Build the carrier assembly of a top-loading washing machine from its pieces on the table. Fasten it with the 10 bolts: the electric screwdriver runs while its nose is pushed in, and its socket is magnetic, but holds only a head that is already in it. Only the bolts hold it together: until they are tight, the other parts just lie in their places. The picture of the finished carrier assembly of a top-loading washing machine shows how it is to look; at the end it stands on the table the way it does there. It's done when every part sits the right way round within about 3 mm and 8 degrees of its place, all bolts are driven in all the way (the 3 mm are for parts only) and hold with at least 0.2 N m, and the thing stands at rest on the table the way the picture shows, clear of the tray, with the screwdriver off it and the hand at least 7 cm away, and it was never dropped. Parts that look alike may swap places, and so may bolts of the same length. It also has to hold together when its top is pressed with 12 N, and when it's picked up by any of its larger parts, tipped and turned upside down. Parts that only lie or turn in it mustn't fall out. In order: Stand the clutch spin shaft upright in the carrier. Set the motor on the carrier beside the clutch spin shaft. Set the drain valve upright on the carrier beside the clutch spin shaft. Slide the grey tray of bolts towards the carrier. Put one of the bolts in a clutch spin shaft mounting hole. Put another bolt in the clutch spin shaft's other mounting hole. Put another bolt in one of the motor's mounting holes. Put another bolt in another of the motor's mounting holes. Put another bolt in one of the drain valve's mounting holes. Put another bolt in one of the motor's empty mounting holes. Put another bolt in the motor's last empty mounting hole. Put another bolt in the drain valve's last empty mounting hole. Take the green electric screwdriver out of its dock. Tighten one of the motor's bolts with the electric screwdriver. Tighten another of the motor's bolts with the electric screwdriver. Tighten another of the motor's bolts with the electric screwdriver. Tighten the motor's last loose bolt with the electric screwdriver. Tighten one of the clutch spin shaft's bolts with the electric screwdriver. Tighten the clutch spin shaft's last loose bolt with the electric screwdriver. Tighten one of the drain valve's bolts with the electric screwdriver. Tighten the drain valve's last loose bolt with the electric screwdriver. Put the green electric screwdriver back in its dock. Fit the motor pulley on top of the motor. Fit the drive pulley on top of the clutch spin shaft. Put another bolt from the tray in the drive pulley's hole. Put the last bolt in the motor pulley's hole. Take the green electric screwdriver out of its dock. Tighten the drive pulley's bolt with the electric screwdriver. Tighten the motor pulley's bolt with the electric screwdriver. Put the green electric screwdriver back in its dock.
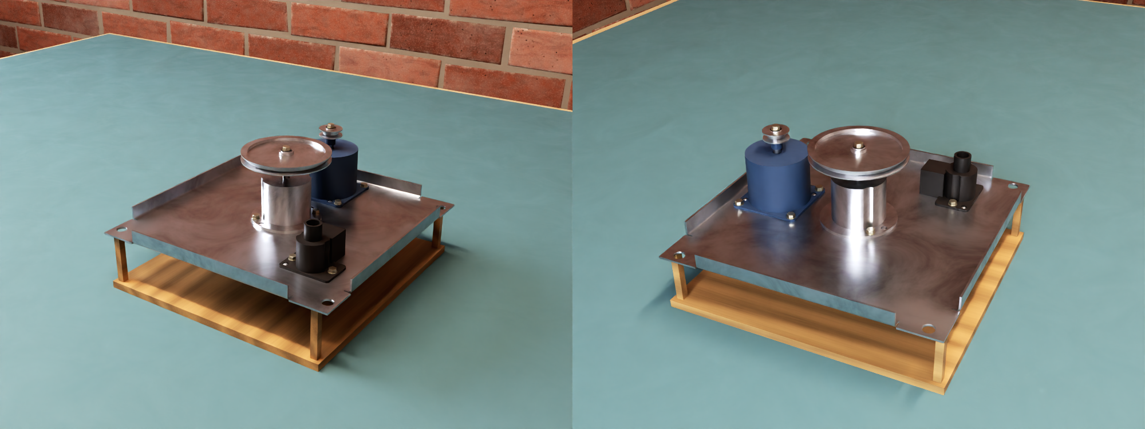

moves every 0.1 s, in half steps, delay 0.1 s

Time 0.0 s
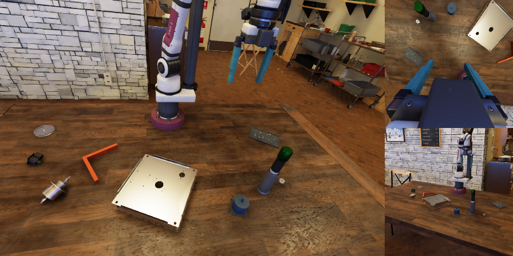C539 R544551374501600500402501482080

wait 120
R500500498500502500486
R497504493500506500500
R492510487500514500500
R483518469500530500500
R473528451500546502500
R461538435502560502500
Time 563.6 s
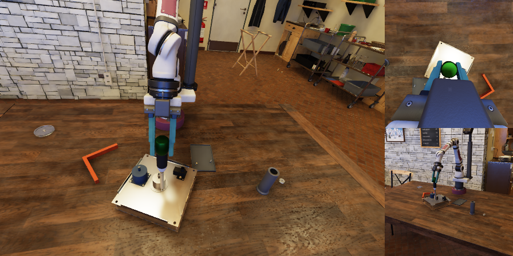C539 R489585327502594465400500494034

R500508500
R500508500
R500510502
R500510502
R500512502
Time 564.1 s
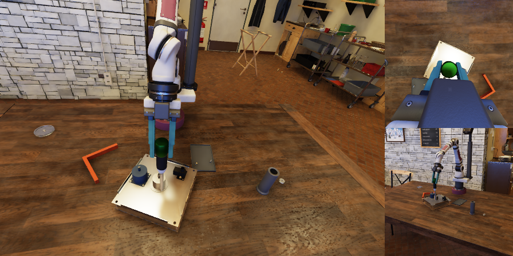C539 R489586327502594465400500494034

hold
R500508500
hold
hold
hold
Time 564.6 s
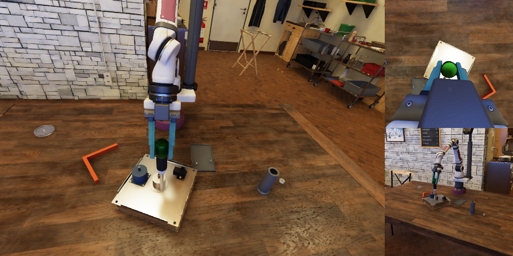C539 R489587327502594465400500494034

R500508500
hold
hold
R500506502
hold
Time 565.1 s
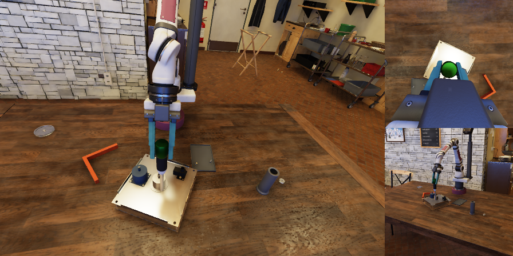C539 R489587327502594465400500494034

hold
hold
hold
hold
hold
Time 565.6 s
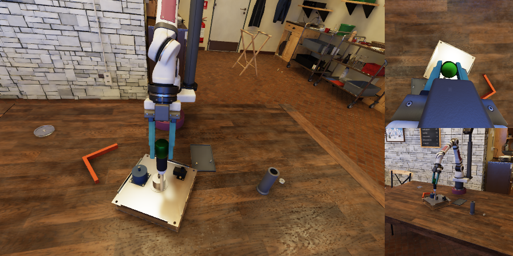C539 R489588327502594465400500494034

hold
hold
hold
hold
hold
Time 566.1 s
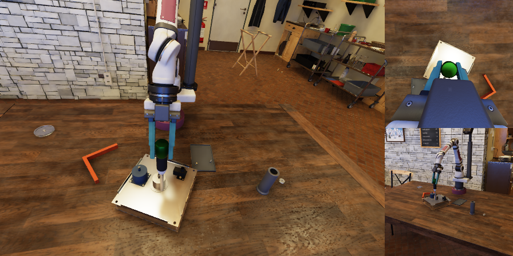C539 R489588327502594465400500494034

R500506500
hold
hold
R500506502
R500508502
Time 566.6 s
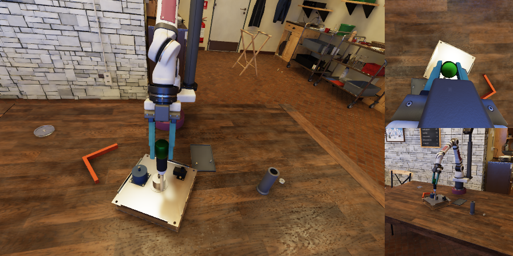C539 R489588327502594465400500494034

hold
R500506500
hold
hold
R500506500
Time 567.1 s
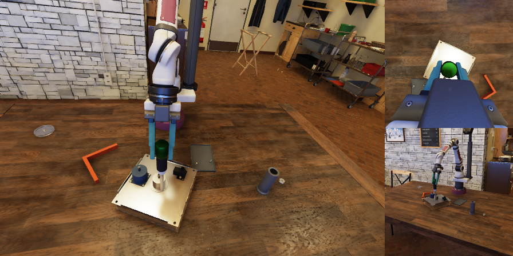C539 R489588327502594465400500494034

hold
hold
R500506500
hold
hold
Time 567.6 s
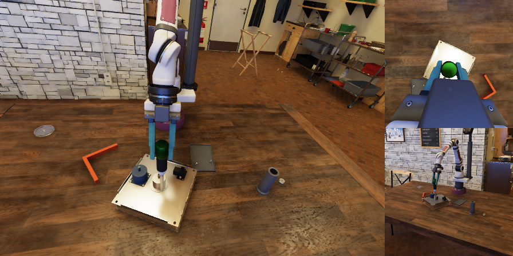C539 R489588327502594465400500493034

R500506500
hold
R500508500
hold
hold
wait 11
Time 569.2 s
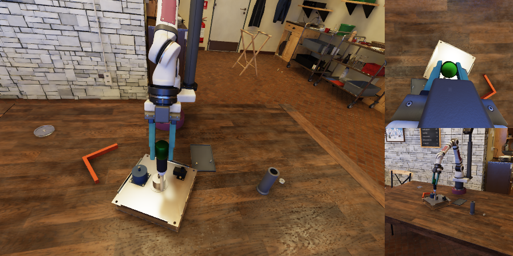C539 R489589327502594465400500494034

hold
R498502500
R498496500
R498490500
R500488500
R500486500
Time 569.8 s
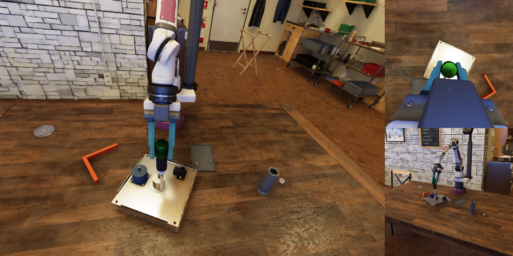C539 R489587327502594465400500494034

hold
R500496500
hold
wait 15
R500494500
R500488500
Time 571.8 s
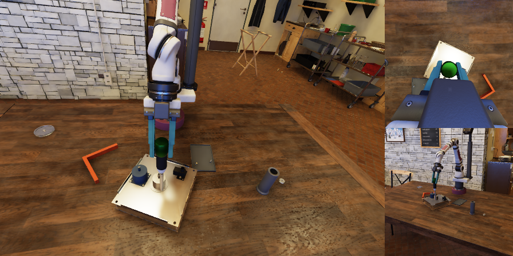C539 R489586327502594465400500494034

R502470502
R506454503500498500500
R517442511500496500500
R527442520500492500500
R540460530500488500500
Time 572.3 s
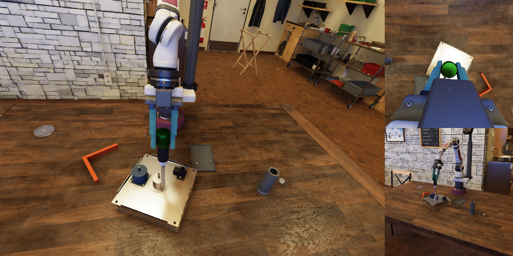C539 R490577328502594465400500493034

R549488538500486500500
R547522538500486500500
R537548534500488498500
R524554526502490498500
R514544516
